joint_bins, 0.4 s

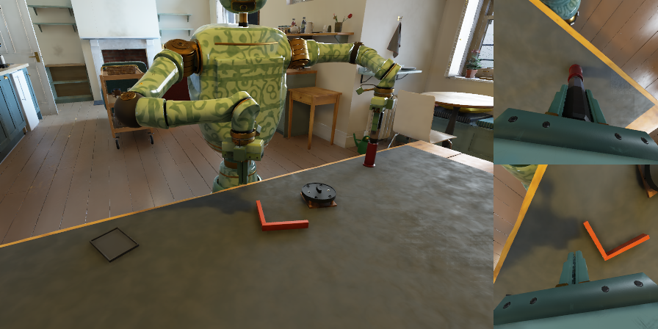R joints 70 44 -77 115 105 -113 147, 422 -182 873, 1 -1 -100, 66 75 0, 2. L joints 122 89 -124 118 115 -97 81, 363 440 929, -1 -1 -100, -38 92 0, 32. Torso joints 312. Base. Camera 1074 -507 1252, -81 42 -41, 46 89 -1

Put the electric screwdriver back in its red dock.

128 128 128 128 128 128 128 14 129 129 130 129 131 124 129 0 128 128 128 128
